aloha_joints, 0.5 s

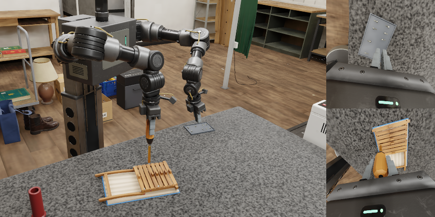R joints 113 34 -120 110 -68 12 -64, 504 -263 213, 0 0 -100, 73 -68 0, 31. L joints 93 10 -120 93 -74 -9 55, 535 175 74, 14 25 -96, 88 -48 1, 6. Torso joints 736. Base. Camera 1045 -1163 829, -43 79 -44, 87 50 5
[1.617, 0.175, -2.099, 1.624, -1.287, -0.159, 0.960, 0.06, 1.973, 0.590, -2.098, 1.916, -1.180, 0.214, -1.118, 0.28, 0.736, 0.000, 0.000, 0.000]

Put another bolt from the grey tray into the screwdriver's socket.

[1.581, 0.289, -2.050, 1.483, -1.252, 0.022, 1.401, 0.07, 1.982, 0.587, -2.107, 1.917, -1.173, 0.220, -1.114, 0.00, 0.735, 0.000, 0.000, 0.000]
